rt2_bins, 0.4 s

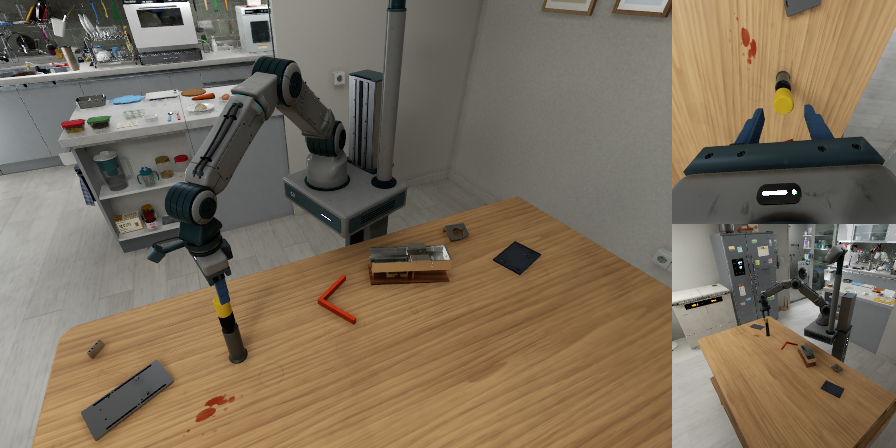R 603 289 248, 0 0 -100, -6 -100 0, 58. Base. Camera 744 870 811, -52 -62 -59, -76 65 -2

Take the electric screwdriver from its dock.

0 129 128 124 129 128 132 122 128 128 128
